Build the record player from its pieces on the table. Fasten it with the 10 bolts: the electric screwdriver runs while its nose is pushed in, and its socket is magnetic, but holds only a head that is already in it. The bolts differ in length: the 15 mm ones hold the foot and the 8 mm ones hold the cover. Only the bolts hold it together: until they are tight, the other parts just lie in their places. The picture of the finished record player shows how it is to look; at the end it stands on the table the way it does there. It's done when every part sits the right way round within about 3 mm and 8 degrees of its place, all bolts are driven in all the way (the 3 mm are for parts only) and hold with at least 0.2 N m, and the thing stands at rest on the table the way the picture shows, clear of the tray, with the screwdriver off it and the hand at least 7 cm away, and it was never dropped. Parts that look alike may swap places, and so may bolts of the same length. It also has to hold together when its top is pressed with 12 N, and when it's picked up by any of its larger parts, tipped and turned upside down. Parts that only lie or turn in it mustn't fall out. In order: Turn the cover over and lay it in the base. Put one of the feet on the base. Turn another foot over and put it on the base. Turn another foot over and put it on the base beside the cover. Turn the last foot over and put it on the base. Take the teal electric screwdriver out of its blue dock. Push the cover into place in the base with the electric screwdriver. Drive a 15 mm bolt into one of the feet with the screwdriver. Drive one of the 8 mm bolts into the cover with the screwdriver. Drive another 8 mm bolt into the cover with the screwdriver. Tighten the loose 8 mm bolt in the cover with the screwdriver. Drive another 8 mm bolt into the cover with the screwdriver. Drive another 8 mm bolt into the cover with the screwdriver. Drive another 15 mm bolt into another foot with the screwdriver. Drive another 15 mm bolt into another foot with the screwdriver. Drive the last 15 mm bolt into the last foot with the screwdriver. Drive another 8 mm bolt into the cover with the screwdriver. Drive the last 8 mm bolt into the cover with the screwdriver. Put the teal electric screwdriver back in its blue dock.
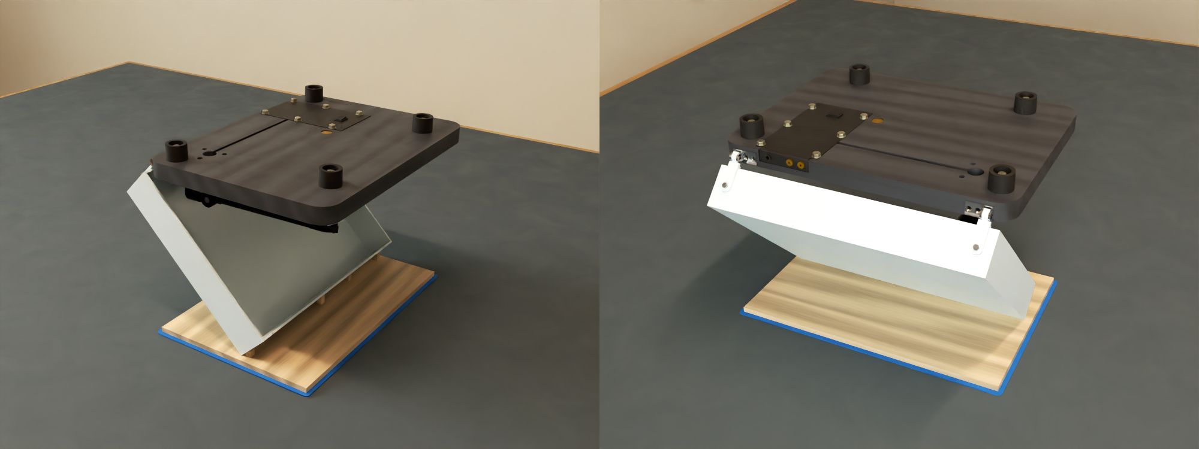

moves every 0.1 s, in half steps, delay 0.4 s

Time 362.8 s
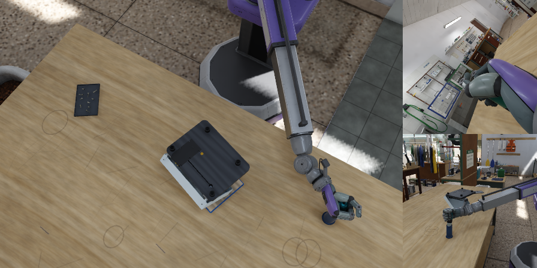C567 R618780302593487464464497407000t537565601i519532575m505529576r491526574l477531575e578786370

R502426493505500505500l506498477
R500410500505500503500t497501501m500501494r501500486l506498476
R499404504i501500496m501501493l506498475
R501406504r501500485
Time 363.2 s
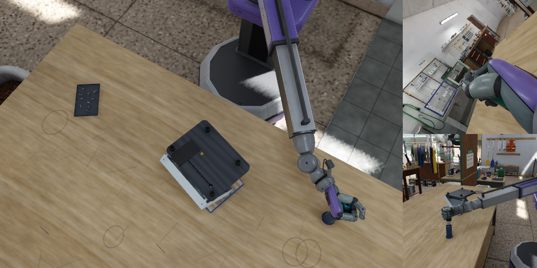C567 R619776300593492464464501407000t537564600i519531575m505528575r491526573l478531574e579780369

R500424502t497501501r501501484l506499474
R500446502t497501501
R499470502i500500496r501501483
R499486502t497501500
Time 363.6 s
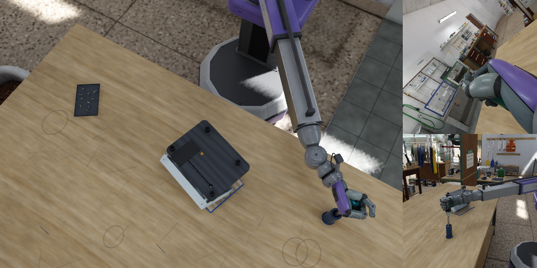C567 R619759299593494464464503407000t537565601i519532574m505529575r491526573l478530573e579765369

Rm500501493r501501482
Rr501502482
Ri500499495r501502481
Rt497501500r501501482
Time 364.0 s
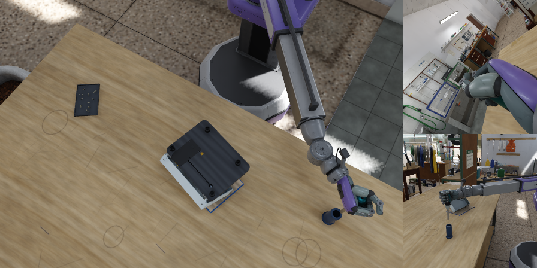C567 R619750299593494463464503407000t538565602i519532574m506529575r491526572l478530573e579755369

R501496504500500502500m501501492r501501481
hold
Rr501502480
R499496502
Rl506499474
Rr501502479
hold
